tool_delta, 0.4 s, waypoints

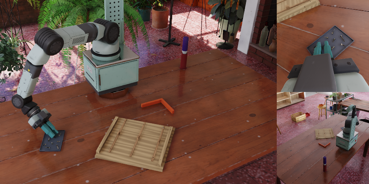R -390 1043 1260, 69 60 -40, -50 0 -86, 13. Camera 1068, 1 54 84, 100 -2 0

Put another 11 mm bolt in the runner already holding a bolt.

R495501506500501500500
